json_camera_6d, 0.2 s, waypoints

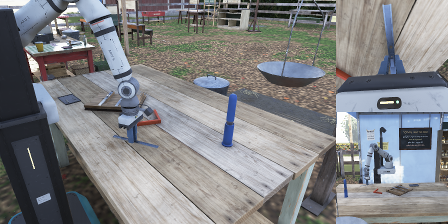R -147 111 975, 0 90 43, -40 40 -83, 16. Base. Camera 578, 0 -90 -44
{"arm": {"position": [-0.147, 0.111, 0.975], "rotation": [0.917, 0.173, -0.359, -0.399, 0.397, -0.827], "gripper": 0.016}, "base": [0.000, 0.000, 0.000]}

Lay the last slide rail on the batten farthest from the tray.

{"arm": {"position": [-0.157, 0.018, 1.075], "rotation": [0.725, 0.302, -0.620, -0.689, 0.319, -0.651], "gripper": 0.000}, "base": [-0.001, 0.000, 0.000]}
